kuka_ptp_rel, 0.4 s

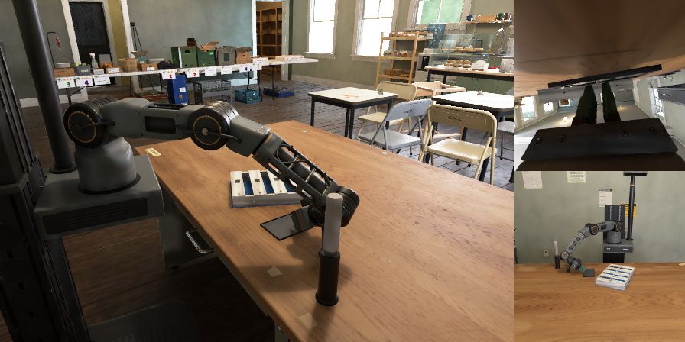R joints 38 82 45 36 94 36, 523 -221 33, -7 79 -60, -100 -9 0, 13. Torso joints 510. Base. Camera 103 -921 514, 36 85 -38, 92 -39 -2

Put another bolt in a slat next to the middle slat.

PTP_REL {A1 -0.07, A2 1.58, A3 -1.92, A4 -0.44, A5 0.61, A6 -0.25}
